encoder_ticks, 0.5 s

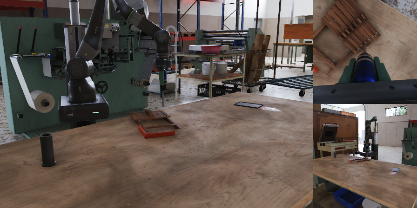R joints -69 30 94 0 55 15, 286 394 189, 0 1 -100, -81 59 0, 36. Torso joints 439. Base. Camera 1676 -71 420, -93 29 -23, 30 95 -1
1268,2393,3112,2048,2677,2214,36,439,0,0,2048

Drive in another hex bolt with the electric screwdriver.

1266,2399,3103,2047,2690,2216,26,439,0,0,2048
